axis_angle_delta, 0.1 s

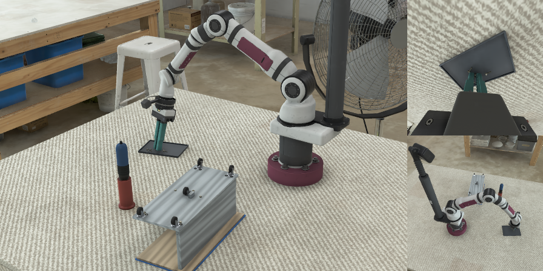R 115 -468 17, 25 -7 -97, 27 96 0, 6. Camera 1475 824 887, -71 -57 -41, -61 79 -3

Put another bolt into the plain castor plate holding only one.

position: 0.0 0.0 0.4; rotation: -0.54 -0.01 0.84 0.1; gripper: 0.4
